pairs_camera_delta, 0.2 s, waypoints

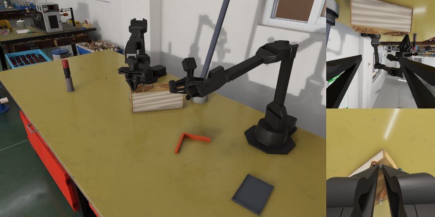R -150 -104 1211, 2 87 49, -93 -17 34, 6. L 62 -112 1040, -40 -20 90, -91 18 -36, 66. Camera 664, 1 -86 -50

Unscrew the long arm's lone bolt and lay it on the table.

R: position x=+0 y=+0 z=+0 grip=+15
